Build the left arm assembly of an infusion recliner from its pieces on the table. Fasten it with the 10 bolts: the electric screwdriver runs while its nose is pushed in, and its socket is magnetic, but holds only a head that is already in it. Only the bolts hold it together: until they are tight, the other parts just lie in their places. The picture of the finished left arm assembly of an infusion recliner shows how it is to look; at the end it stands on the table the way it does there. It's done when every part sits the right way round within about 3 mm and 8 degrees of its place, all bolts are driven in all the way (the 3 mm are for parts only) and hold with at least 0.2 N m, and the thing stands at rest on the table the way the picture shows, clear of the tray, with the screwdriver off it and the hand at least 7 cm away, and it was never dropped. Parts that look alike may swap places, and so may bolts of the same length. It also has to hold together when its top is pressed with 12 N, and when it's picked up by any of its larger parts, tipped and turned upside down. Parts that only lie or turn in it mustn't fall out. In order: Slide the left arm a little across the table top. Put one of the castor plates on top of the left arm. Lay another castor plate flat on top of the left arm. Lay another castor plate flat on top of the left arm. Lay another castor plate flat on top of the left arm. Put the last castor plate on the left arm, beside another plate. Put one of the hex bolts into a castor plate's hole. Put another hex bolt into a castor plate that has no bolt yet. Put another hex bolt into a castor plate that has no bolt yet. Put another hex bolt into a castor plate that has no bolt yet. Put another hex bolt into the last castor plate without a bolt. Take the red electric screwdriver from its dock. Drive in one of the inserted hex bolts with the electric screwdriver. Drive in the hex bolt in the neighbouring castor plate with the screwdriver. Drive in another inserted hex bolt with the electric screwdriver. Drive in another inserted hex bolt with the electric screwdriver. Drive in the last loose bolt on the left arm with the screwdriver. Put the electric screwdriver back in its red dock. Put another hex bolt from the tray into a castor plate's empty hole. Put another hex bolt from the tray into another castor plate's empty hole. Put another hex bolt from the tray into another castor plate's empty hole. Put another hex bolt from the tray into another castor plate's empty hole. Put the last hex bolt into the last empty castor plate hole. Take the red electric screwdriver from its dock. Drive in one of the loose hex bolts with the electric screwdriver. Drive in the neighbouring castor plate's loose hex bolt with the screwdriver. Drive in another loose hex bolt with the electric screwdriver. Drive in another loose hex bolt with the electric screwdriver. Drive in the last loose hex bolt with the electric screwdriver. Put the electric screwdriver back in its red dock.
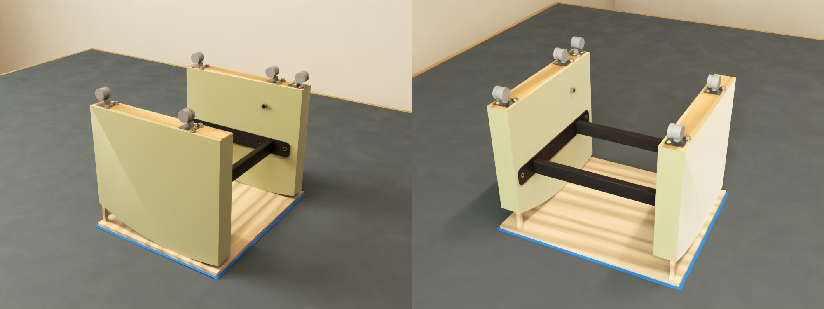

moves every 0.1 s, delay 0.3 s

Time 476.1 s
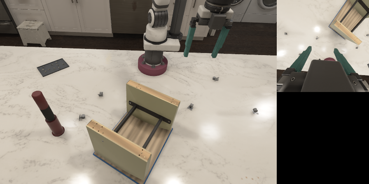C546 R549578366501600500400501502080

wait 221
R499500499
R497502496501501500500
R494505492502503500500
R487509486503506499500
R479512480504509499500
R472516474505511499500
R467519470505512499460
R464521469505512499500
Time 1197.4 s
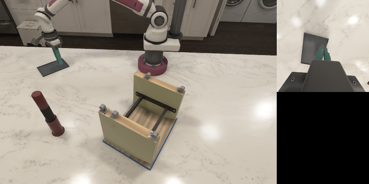C546 R395645440502600496577496436006

R535477463485486494500
R534477461485486495500
R533477460484487496500
R533477460484487496500
R534476460484487496500
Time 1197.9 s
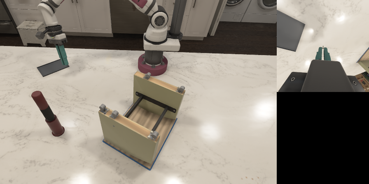C546 R412632420512596473589477460006

R535476459484488496500
R536477459484489497500
R537478460484490498500
R537479460484490498500
R536480459484491498500
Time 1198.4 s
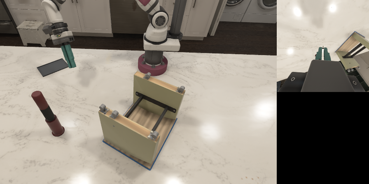C546 R429620398525585453593466488006

R535479460484492499500
R534478461484492500500
R534479460484493500500
R534480458485494500500
R533481458485494500500
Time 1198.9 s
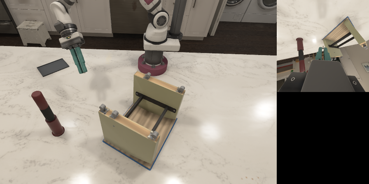C546 R448609377534569436593466513006

R533482458485495501500
R533483459485497502500
R533484460485498502500
R534485460486498502500
R534486460487499503500
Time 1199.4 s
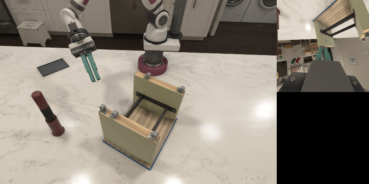C546 R466599354540552424592474531006

R534489458488500504500
R534494457488500504500
R532502458489501504500
R530512461490502504500
R524518471492502504500
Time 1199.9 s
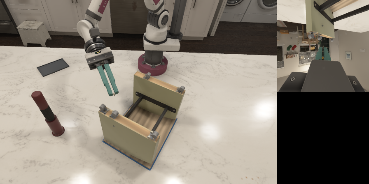C546 R483592332539536415592488537006

R515521484
R508520494498501501500
R503516498
R500509500
hold
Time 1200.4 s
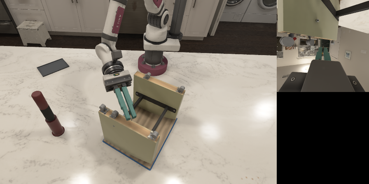C546 R495600317535527410593499537006

hold
R500500500
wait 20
R500501500499500502500
R501502500498500504500
R501502500498500505500
R501503500498500506500
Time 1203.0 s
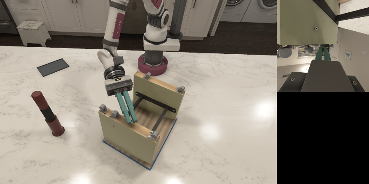C546 R496603317535527410593499536006

R500503501
R500502501
hold
hold
R501501500
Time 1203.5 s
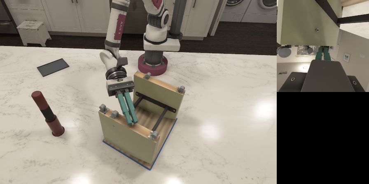C546 R496604317533527409593508536006

R501501500500500501514
hold
hold
hold
hold
R500500500502500500500
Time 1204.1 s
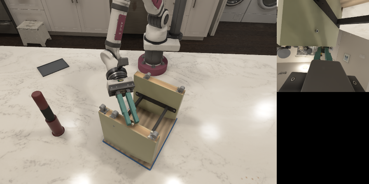C546 R496605317533527409593509536020

R500499500506499502500
R501498500512498504500
R500498501517498506500
R500497501519498507500
R500497501521498508500
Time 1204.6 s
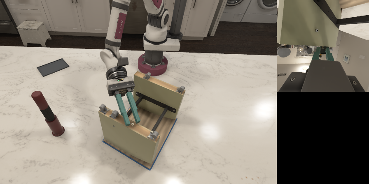C546 R496604317533531411593508537020

R499497501521498508500
R499497500519498508500
R500497500519498508500
R500499500519499508500
R500500499520498509500
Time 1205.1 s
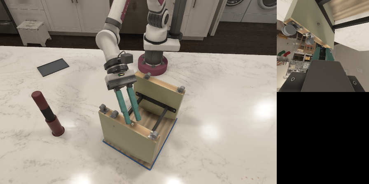C546 R497603317531563429590505544020

R501500499522498510500
R500501500522498510500
R500502500520498510500
R500502500516499509500
R499501499511499507500
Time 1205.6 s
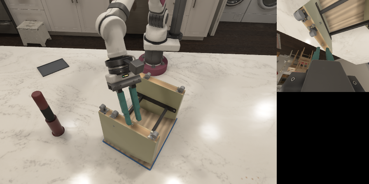C546 R497602317521588458587502549020

R499500499507499504500
hold
hold
hold
hold
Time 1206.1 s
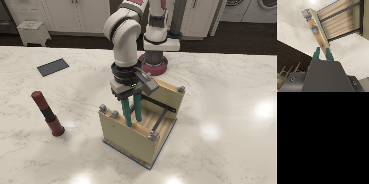C546 R497603317509598484586500551020

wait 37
R500501500
R500502500
R500503500
R500505499
R500507499
R499506500
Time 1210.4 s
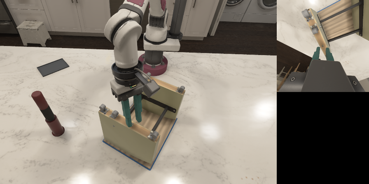C546 R497603317509598484586500551020

R499504500
hold
R501501500
hold
R500500500
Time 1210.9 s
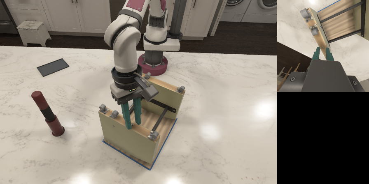C546 R496606316509598484586500551020

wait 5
R500500500500500500480
hold
hold
hold
hold
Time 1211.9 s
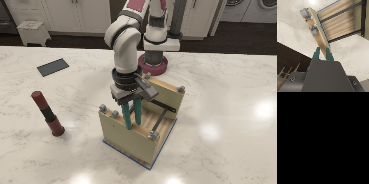C546 R497606316509598484586500551020

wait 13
R500499500
R499495500
R497490501
R489488505
R480487510
R470489515
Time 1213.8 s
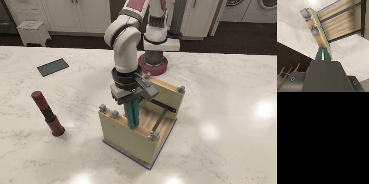C546 R496605316509598484586500551006

R463491518
R462497519
R467503516
R479511510
R490515504
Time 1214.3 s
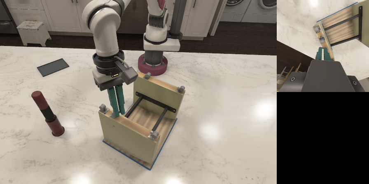C546 R484599323510598483586500551006

R497513500
R501509500
R502505500
hold
hold
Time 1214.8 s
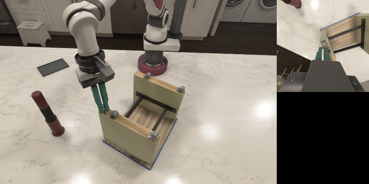C546 R474604327510598484586500551006

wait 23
R499501499
R499502499
hold
hold
R501500500
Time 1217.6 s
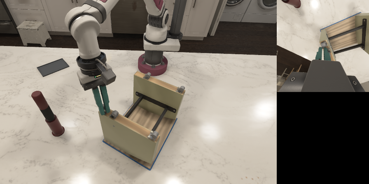C546 R475605327509598484586500551006

R501501499
R500501499
R500501500
R500500500
R500500501
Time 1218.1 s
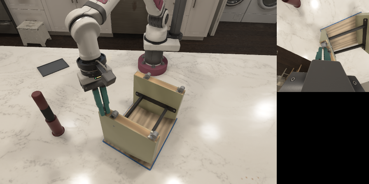C546 R475606327509598484586500551006

hold
hold
R499500501
hold
R499501500
hold
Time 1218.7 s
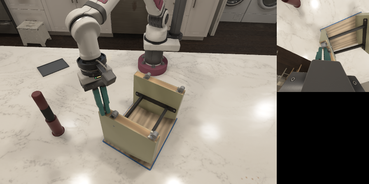C546 R475606327509598484586500551006

R501502500
hold
hold
hold
hold
hold
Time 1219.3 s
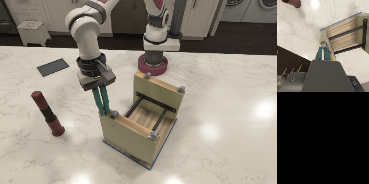C546 R475606327509598484586500551006

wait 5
R500500499
hold
R499500499
R499501499
R500501499
R501501499
hold
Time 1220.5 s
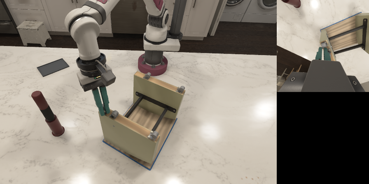C546 R475606327509598484586500551006

R501501500
R501501501
R501502501
hold
R500501501
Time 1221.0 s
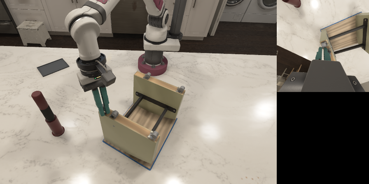C546 R475606327509598484586500551006

hold
R499500500
hold
hold
R500501500
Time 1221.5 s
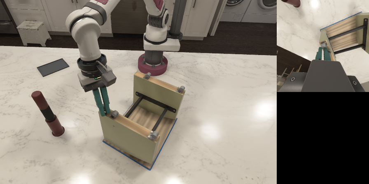C546 R475607327509598484586500551006

hold
R500501500
hold
hold
hold
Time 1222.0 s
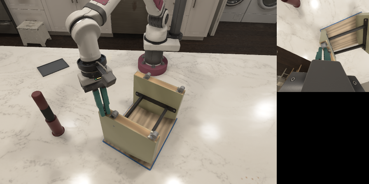C546 R475607327509598484586500551006

hold
hold
hold
hold
hold
hold
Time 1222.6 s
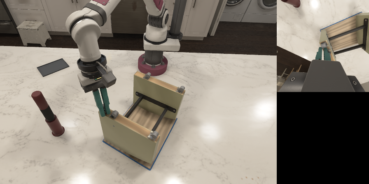C546 R475607327509598484586500551006

R500501500
hold
R500502500
hold
R501502500
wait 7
R501502500500500499514
R501502500500500499508
hold
R501502500500500500500
